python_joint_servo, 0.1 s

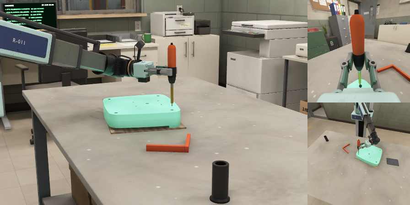R joints -32 73 119 119 -93 -83 -73, 759 169 207, 62 -78 0, -78 -62 -1, 30. Torso joints 675. Base. Camera 43 -1250 473, 40 88 -23, 91 -42 -1
arm.servo_j([-0.554, 1.282, 0.119, 0.119, -1.620, -1.454, -1.273])
arm.gripper.move(0.030)
torso.move(0.675)
base.move(0.000, 0.000, 0.000)

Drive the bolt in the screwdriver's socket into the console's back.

arm.servo_j([-0.555, 1.274, 0.119, 0.119, -1.621, -1.455, -1.265])
arm.gripper.move(0.020)
